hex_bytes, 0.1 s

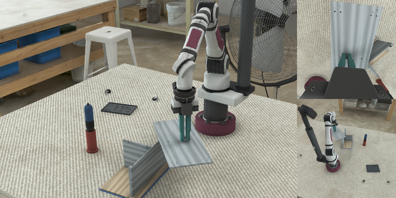R 96 705 1263, 1 100 -1, -99 1 -16, 7. Camera 887, -1 41 91, 100 3 0

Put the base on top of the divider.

78F9117F57E97F294EFFF
